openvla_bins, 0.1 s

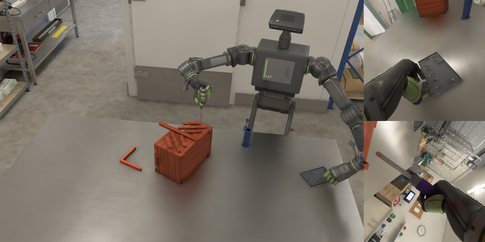R 83 -79 1654, -19 73 -66, 97 23 -3, 0, tips 36 63 103, 20 35 71, 6 34 70, -9 31 65, -21 38 55. L 736 288 1812, -10 59 80, 96 -15 23, 0, tips 17 -36 107, 18 -59 108, 7 -44 74, -10 -40 66, -21 -39 59. Base. Camera 2090, 1 -80 -60

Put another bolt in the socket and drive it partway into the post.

128 128 128 128 128 128 0 128 128 128 128 128 128 128 128 128 128 128 128 128 128 128 128 128 128 128 128 128 0 128 128 128 128 128 128 128 128 128 128 128 128 128 128 128 128 128 128
